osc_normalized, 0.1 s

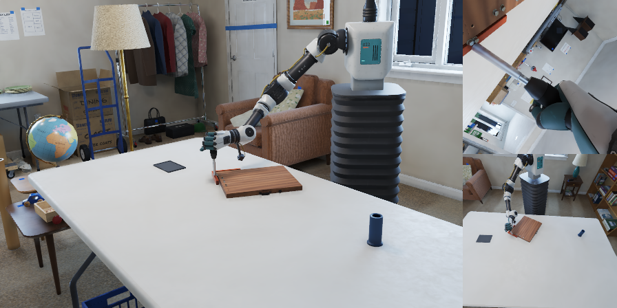R 358 -734 161, 3 -100 -2, 100 3 2, 0, tips 35 64 103, 20 38 68, 6 37 67, -9 34 62, -23 34 57. Base. Camera 2206 -254 692, -94 -17 -29, -17 98 -4

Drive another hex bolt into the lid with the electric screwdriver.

[-0.001, 0.006, -0.001, 0.000, 0.000, 0.000, 1.00, 0.000, 0.000, 0.000, 0.000, 0.000, 0.000, 0.000, 0.000, 0.000, 0.000, 0.000, 0.000, 0.000, 0.000, 0.000, 0.000, 0.000, 0.000]
